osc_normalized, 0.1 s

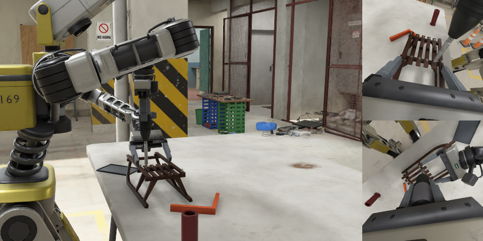R 312 71 258, 1 0 -100, 34 94 1, 37. L 347 104 107, 3 -85 -52, -100 -3 0, 103. Base. Camera 22 -1134 447, 32 93 -16, 95 -32 0

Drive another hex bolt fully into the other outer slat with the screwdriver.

[-0.001, 0.001, -0.006, 0.000, 0.000, 0.000, 0.51, 0.000, 0.000, 0.000, 0.000, 0.000, 0.000, -0.87, 0.000, 0.000, 0.000]
